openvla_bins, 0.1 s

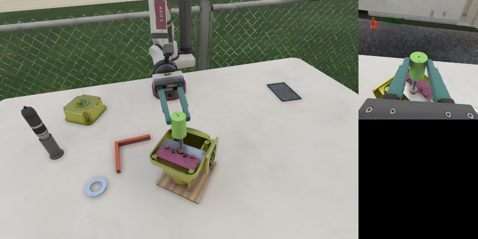R -4 -5 487, 22 82 -53, -98 17 -14, 35. Camera 561, -4 -76 -65

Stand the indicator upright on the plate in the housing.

129 130 130 127 129 130 95
